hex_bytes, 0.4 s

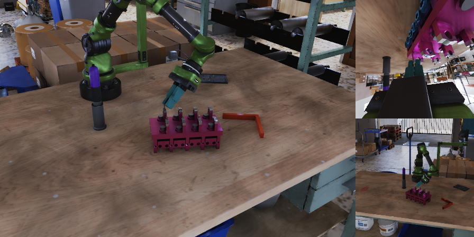R -18 513 1001, -53 74 -42, 61 -1 -79, 6. Camera 631, 1 49 87, 100 -2 0

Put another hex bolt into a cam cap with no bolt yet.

81880081A800800800FF1
